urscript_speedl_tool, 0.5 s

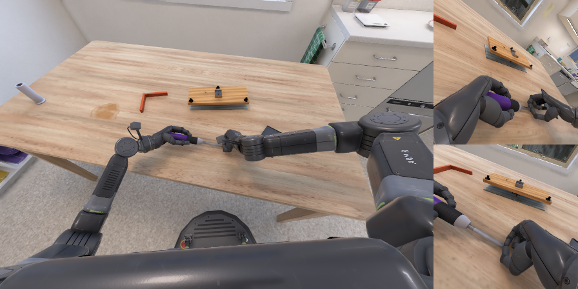R 34 560 342, -37 93 3, 3 -2 100, 0, tips 17 40 107, 19 53 108, 6 43 74, -10 40 66, -21 39 60. L -120 506 347, 94 33 -9, -3 -18 -98, 23, tips 15 -26 124, 23 -64 125, 7 -64 125, -10 -43 56, -22 -42 51. Base. Head -3 53. Camera 557, 0 85 53, 100 -1 0

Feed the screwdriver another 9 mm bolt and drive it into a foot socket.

speedl(in_tool([0.000, 0.000, 0.000, 0.00, 0.00, 0.00]), a=5) # right
rq_move(253) # right
set_thumb([0.002, 0.011, -0.005]) # right
set_index([0.003, -0.010, -0.005]) # right
set_middle([0.000, 0.000, -0.010]) # right
set_ring([0.000, 0.000, -0.011]) # right
set_little([0.002, 0.000, -0.009]) # right
speedl(in_tool([0.000, 0.000, 0.000, 0.00, 0.00, 0.00]), a=5) # left
rq_move(235) # left
set_thumb([0.000, 0.000, 0.000]) # left
set_index([0.000, 0.000, 0.000]) # left
set_middle([0.000, 0.000, 0.000]) # left
set_ring([0.000, 0.000, 0.000]) # left
set_little([0.000, 0.000, 0.000]) # left
set_base([0.000, 0.000, 0.000])
set_head([0.00, 0.00])
